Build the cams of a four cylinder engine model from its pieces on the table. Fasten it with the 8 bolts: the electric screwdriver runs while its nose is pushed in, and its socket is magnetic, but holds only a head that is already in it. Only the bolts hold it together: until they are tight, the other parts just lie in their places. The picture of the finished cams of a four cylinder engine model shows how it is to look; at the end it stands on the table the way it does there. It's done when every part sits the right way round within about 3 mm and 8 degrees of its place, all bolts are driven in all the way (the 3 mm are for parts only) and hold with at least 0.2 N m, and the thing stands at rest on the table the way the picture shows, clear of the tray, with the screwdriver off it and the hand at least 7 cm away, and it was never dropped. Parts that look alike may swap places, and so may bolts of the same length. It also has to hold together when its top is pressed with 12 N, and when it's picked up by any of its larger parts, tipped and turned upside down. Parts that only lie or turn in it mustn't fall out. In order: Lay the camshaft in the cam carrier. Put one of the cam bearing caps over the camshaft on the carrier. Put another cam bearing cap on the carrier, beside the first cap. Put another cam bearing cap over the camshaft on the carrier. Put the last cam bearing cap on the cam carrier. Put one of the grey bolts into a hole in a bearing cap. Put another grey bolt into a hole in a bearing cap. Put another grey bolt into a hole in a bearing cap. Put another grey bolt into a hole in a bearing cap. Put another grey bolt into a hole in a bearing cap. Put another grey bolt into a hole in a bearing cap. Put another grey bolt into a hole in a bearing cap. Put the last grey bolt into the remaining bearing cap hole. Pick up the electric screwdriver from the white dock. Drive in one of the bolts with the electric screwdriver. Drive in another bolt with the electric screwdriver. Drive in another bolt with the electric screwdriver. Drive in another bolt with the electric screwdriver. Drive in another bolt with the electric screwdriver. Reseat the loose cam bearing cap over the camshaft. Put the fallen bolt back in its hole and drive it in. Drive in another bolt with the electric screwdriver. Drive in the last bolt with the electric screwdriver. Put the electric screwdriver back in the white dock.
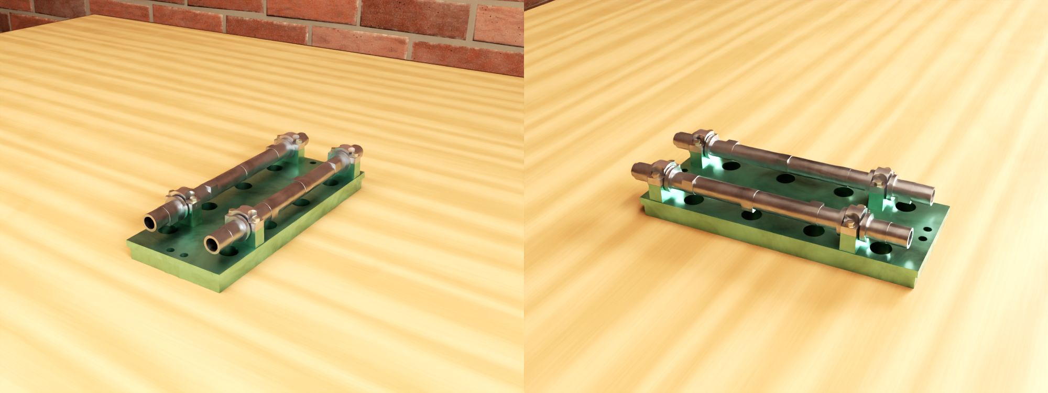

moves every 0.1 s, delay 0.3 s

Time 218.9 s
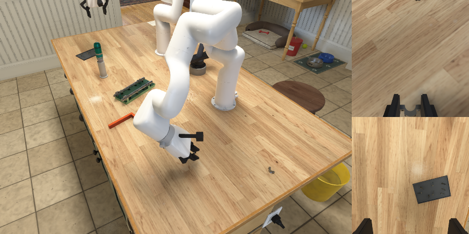C542 R385635632500600500417500444089e488561658 L522688401565575512490524403027e533575461

L472498532507515509500
L472497532508515509500
L474498532508514508500
L475498532508514508500
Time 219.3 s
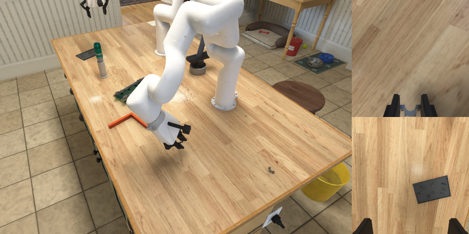C542 R385635632500600500417500444089e488561658 L507687417554584506462532413027e536570468

L476499534508514508500
L477499535508515508500
L478498534509515507500
L479498535509514507500
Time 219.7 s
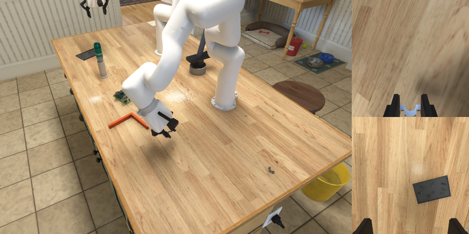C542 R385635632500600500417500444089e488561658 L496686431545589506440535428027e539567474

L480499536509515507500
L481499535509515507500
L480498536509515506500
L481497537509515506500
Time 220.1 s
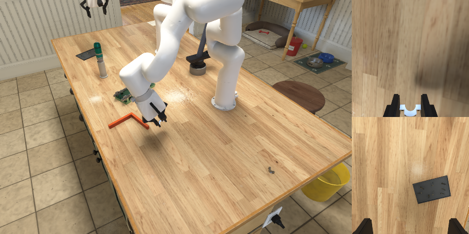C542 R385635632500600500417500444089e488561658 L488685445538592508424536446027e541564479

L484498537509514506500
L484498537510514506500e501499502
L485498537510515505500
L486498536510515505500
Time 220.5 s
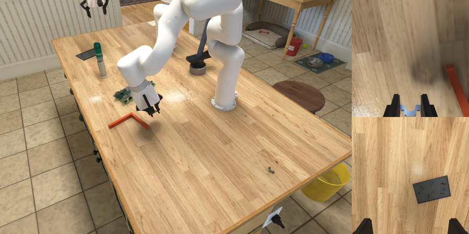C542 R385635632500600500417500444089e488561658 L479684461532594512411534470027e542564482

L487498537510514505500
L488497537510514505500
L488497537510515505500
L490497538510515504500
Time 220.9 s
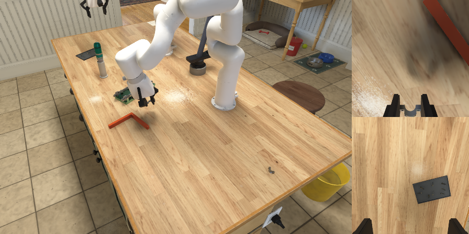C542 R385635632500600500417500444089e488561658 L472683480527594520404528500027e541563483

L492498537510514503500
L491497538511515504500
L493498537511515503500
L493498535511514503500
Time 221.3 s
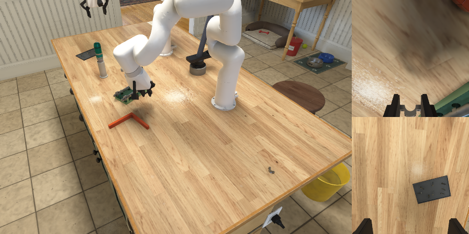C542 R385635632500600500417500444089e488561658 L468682496527592528405520525027e539564484

L494500535510514503500
L495501532509512502500
L496504526508510502500e487508492
L497508520506508502500
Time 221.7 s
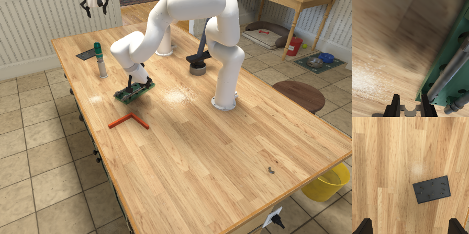C542 R385635632500600500417500444089e488561658 L465681513530588537413509549027e535566484

L498510513504505501500
L499509509503503501500
L499508502
L500505500
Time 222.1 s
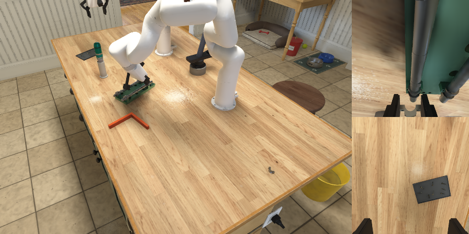C542 R385635632500600500417500444089e488561658 L463684524533585541421501561027e529569481

L501503500
L500501500
hold
hold
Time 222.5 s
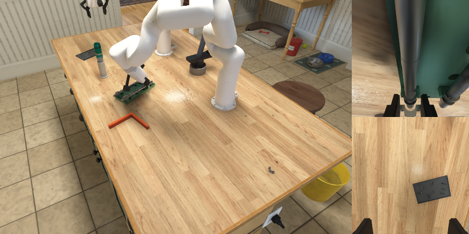C542 R385635632500600500417500444089e488561658 L463687525533584542422500562027e526571480

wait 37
L500500500500500499500
L500501500501500499500
L500503499
L500503499
L500502500
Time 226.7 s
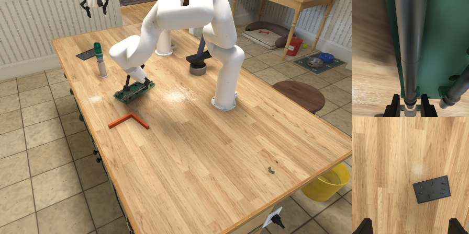C542 R385635632500600500417500444089e488561658 L463687525534584542422500562027e526571480

L500502500
L500503500
L500504500
L500504501
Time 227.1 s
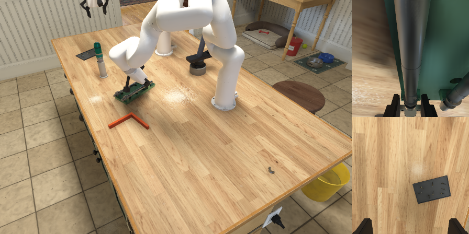C542 R385635632500600500417500444089e488561658 L463688525534584543422500562027e525572480

L500503500
L500502500
L500502500
hold
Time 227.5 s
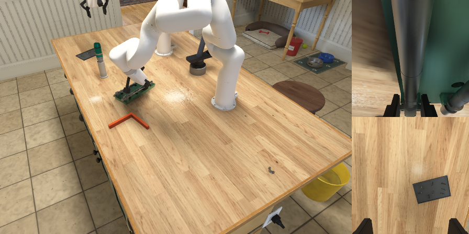C542 R385635632500600500417500444089e488561658 L463689525534584543422500562027e525573479

L500500500
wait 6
L500500500500500500515
L501500500500500500507
hold
hold
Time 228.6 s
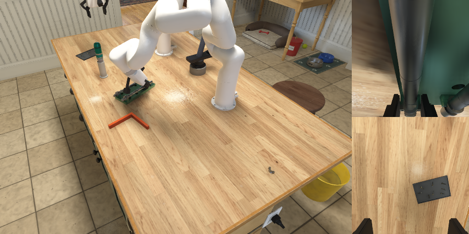C542 R385635632500600500417500444089e488561658 L463690525534584543422500562027e524573479

hold
hold
hold
hold
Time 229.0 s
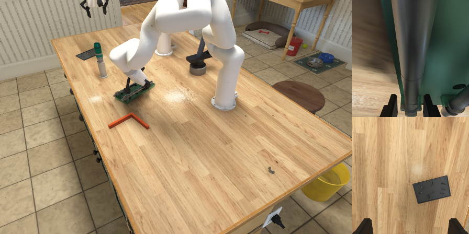C542 R385635632500600500417500444089e488561658 L463690525534584543422500562035e524573479

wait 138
L499499500
L499497499
L499494498
L498491496500499500500
L497489491498498500500
L497488484496496500500
L497488476495493500500
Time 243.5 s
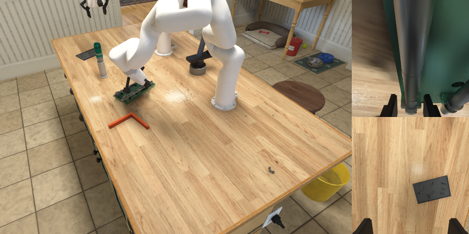C542 R385635632500600500417500444089e488561658 L463688524534584543422500562035e525572479

L498489469493490499500
L499492464491488498500
L500494459490486499500
L501495455490485499500
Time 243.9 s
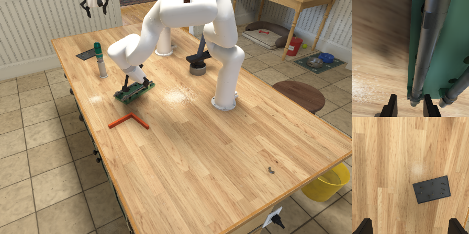C542 R385635632500600500417500444089e488561658 L462684519532586541419502559035e529569481

L502495456490485498500
L504495456489485498500
L507497456489485497500
L508496455489485497504
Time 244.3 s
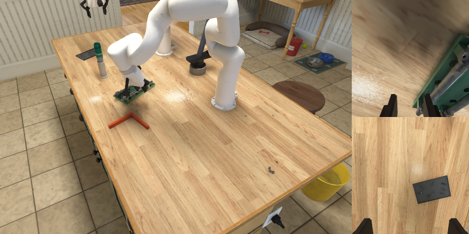C542 R385635632500600500417500444089e488561658 L461680500525591534408511538035e535566482

L511496455490485497500
L513497456490485497500
L515499456490485496500
L516498455490485496500
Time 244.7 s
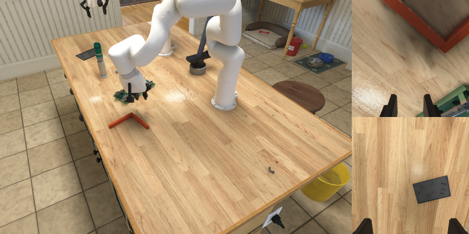C542 R385635632500600500417500444089e488561658 L464679480521595524403519513035e540564483

L517498458490485496500
L518497457490485495500
L520498457491485495500
L521498456490485495503
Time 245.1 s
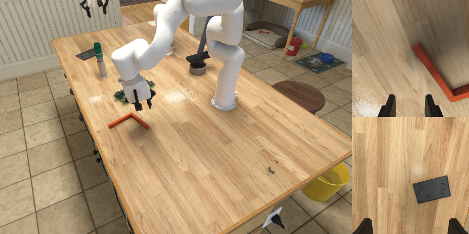C542 R385635632500600500417500444089e488561658 L469678463522596516403523490039e543563482

L523499457490485494503
L525499459491485494503
L527499460491485494503
L529499460491485493496
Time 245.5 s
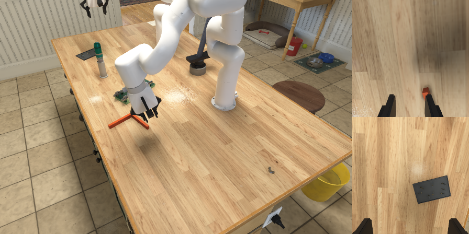C542 R385635632500600500417500444089e488561658 L478677441526596506412527461039e544563480

L529499463492486493500
L532498462492485493500
L534499463492485493500
L535501465492485492500
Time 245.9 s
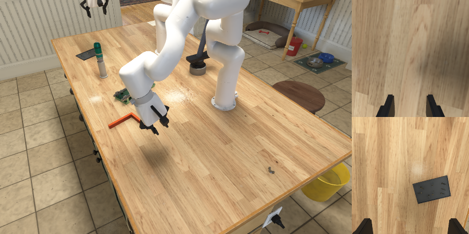C542 R385635632500600500417500444089e488561658 L490676423534594501426527439041e544564477

L536500467492485492500e499506485
L538499468493485491500
L539500469493485491500
L541501471494486491500
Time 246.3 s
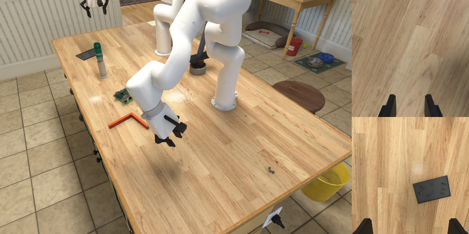C542 R385635632500600500417500444089e488561658 L504676407544590499446526420038e542566472

L542501471494486491500
L542501473494485491500
L543502476494485490500
L547501476494485490500
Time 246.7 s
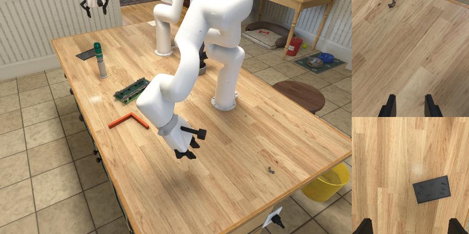C542 R385635632500600500417500444089e488561658 L522676392556583501469523408038e541569465

L545502480495486490500
L546502481495486489500
L547504484496486489500
L547504485497486490500
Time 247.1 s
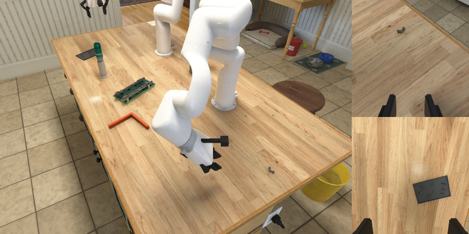C542 R385635632500600500417500444089e488561658 L541677381566575509494517402038e540574458

L547504486497486490500
L545506489497488490500e504519479
L540510493497490491500
L533511496498492493500
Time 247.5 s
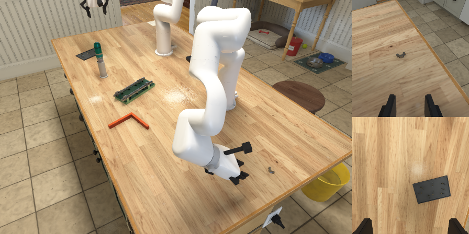C542 R385635632500600500417500444089e488561658 L562678373574564520518509402038e538582449

L524511497499495495500
L516508498499497497500
L508507500
L505505501
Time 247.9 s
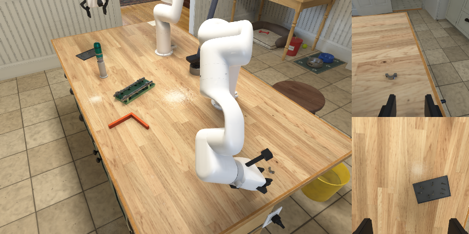C542 R385635632500600500417500444089e488561658 L578681369578556529533503406038e540590440

L502503501
hold
hold
hold
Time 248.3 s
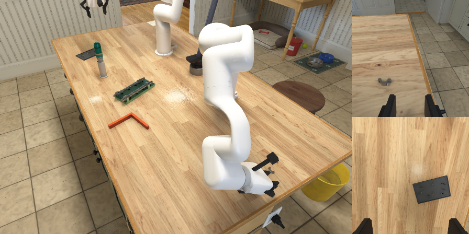C542 R385635632500600500417500444089e488561658 L584685369578554532537500407038e540593438

hold
hold
hold
L500500500500500499500
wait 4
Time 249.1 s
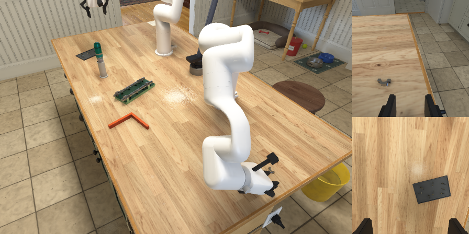C542 R385635632500600500417500444089e488561658 L584685369579553532537500407038e540593438

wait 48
L500501502
L501502505
L502503510
L503504514
L503506519
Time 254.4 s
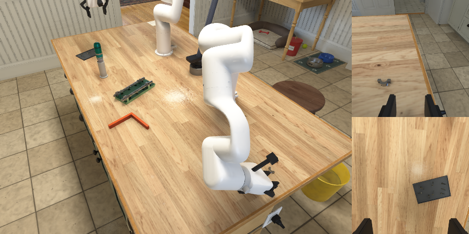C542 R385635632500600500417500444089e488561658 L584685369579553532537500407038e540593438

L503507522
L504507523
L505507522
L507507517
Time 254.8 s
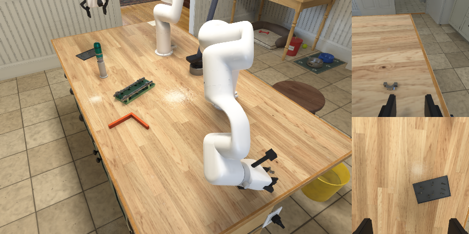C542 R385635632500600500417500444089e488561658 L586687375579553532537500407038e540589441

L507508513
L509507510
L510507507
L510506504
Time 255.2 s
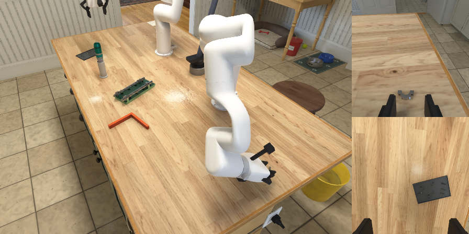C542 R385635632500600500417500444089e488561658 L588690384579553532537500407038e540585444

L507505503
L505504503
hold
L501501500
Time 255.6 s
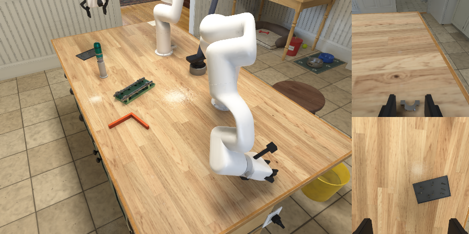C542 R385635632500600500417500444089e488561658 L592693387579553532537500407038e541585444

L500500500500500500462
hold
hold
hold
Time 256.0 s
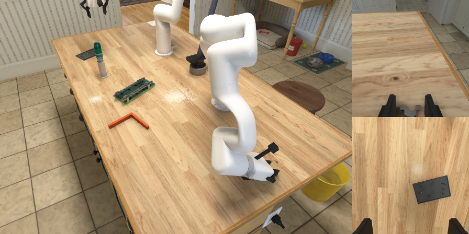C542 R385635632500600500417500444089e488561658 L593694388579553532537500407038e541585444

hold
hold
hold
hold
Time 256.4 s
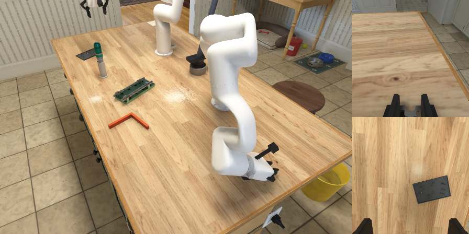C542 R385635632500600500417500444089e488561658 L594694388579553532537500407028e541585444

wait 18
L500499500
L500497500
L499494500500501501500
L496492500500502501500
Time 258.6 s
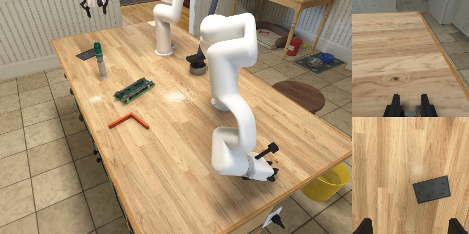C542 R385635632500600500417500444089e488561658 L593694388579553532537500407027e541585444

L489490500500503503500e505489509
L481489500501505504500
L474488500501508506500
L464489501501511508500
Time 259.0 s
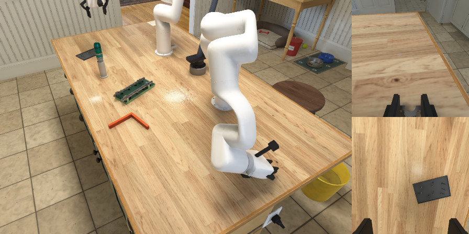C542 R385635632500600500417500444089e488561658 L593692388579554530536500407027e542583445

L458490501501513509500
L454493503502514510500
L454496506503514510500
L453496507503514510500
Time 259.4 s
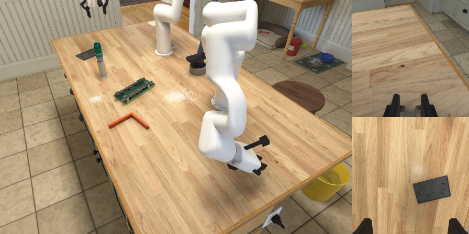C542 R385635632500600500417500444089e488561658 L581687389577560522524504403027e543576453

L452496509504515510500
L453495510504514510500
L452495512504514510500
L453496514504515509500
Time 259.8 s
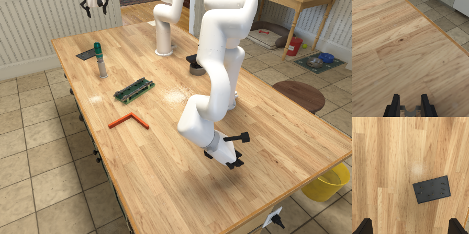C542 R385635632500600500417500444089e488561658 L561684391570571508502510401027e544570462

L453497518505515509500
L455496519505514509500
L455496521506515509500
L456496523506515509500
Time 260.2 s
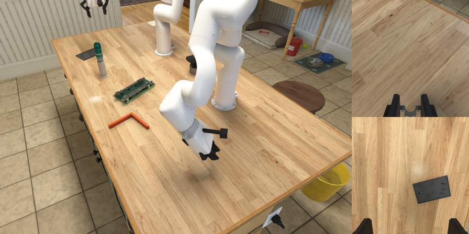C542 R385635632500600500417500444089e488561658 L537682398559581497474515405027e546566469

L457497526506515508500
L458497526506514508500
L460498527507514508500
L460497528507515507500
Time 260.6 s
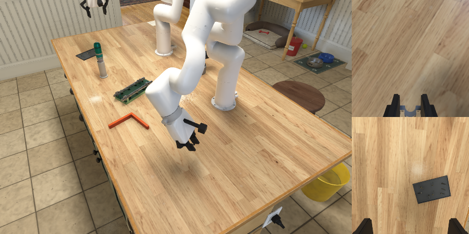C542 R385635632500600500417500444089e488561658 L518681408546588492451518415027e547563475

L461498531508515507500
L462498533508515507500
L466499532508514506500
L464499536508515506500
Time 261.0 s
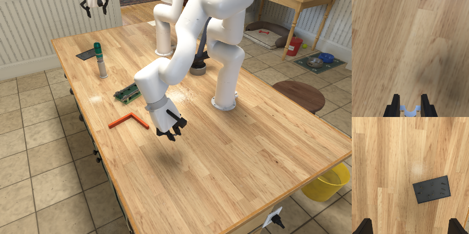C542 R385635632500600500417500444089e488561658 L500679420535593493431520430027e548562480

L467498536508514506500
L469498537509514505500
L470498538509515505500
L471499541509515505500
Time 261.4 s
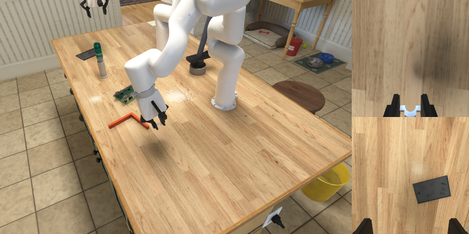C542 R385635632500600500417500444089e488561658 L485679436525597497416520450027e547562482

L472500541509514505500
L474500543509515504500
L476500545509515503500
L477499546510515503500
